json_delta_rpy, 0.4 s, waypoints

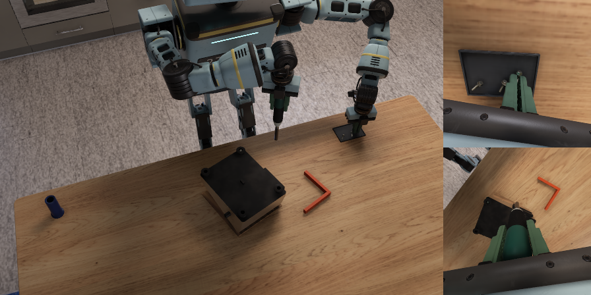R 443 46 1168, 0 1 -100, 51 86 1, 33. L 337 460 775, 0 0 -100, 18 98 0, 3. Base. Camera 1402 -428 2300, -59 17 -79, 31 95 -2

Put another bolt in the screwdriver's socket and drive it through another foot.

{"right": {"position": {"x": -0.2, "y": 0.1, "z": 1.1}, "grip": 0.00}, "left": {"position": {"x": -0.3, "y": -2.1, "z": 14.0}, "rotation": {"roll": -0.2, "pitch": -0.1, "yaw": 0.2}, "grip": 0.00}}
